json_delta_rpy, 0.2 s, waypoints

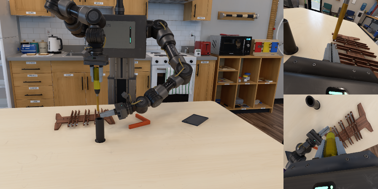R 539 -56 255, 0 1 -100, -17 -99 -1, 29. L 541 -34 71, 25 -94 -21, -97 -26 0, 2. Base. Camera 1677 187 503, -96 -2 -27, -3 100 2

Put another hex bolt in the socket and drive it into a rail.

{"right": {"position": {"x": 0.1, "y": 0.2, "z": 1.7}, "grip": 0.00}, "left": {"position": {"x": 3.5, "y": -12.3, "z": 1.6}, "rotation": {"roll": 0.1, "pitch": 0.2, "yaw": 0.1}, "grip": 0.00}, "base": {"forward": -0.4, "left": 0.1, "turn_left": 0.0}}
